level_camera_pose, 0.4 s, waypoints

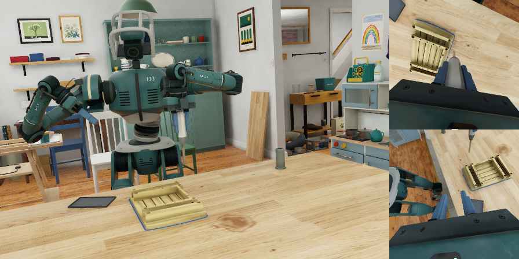R -403 153 1327, 70 71 9, 20 -8 -98, 32. L -64 201 1263, 0 100 -1, 88 0 47, 30. Base. Camera 447, -1 16 99, 100 8 0
R399538582570571509520492402032 L484550566500600499588500547030 B500500500

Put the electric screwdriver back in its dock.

R399538582570571508520492402032 L523548575500600499573500569001
